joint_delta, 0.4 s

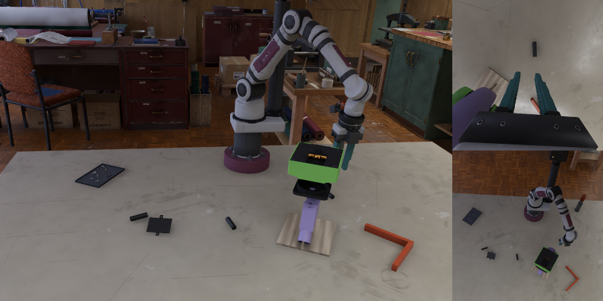R joints -32 31 98 -16 69 5, 320 213 139, -13 -4 -99, -12 99 -2, 31. Camera 1390 -289 674, -91 14 -40, 14 99 3

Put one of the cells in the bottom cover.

R458572566567349494501
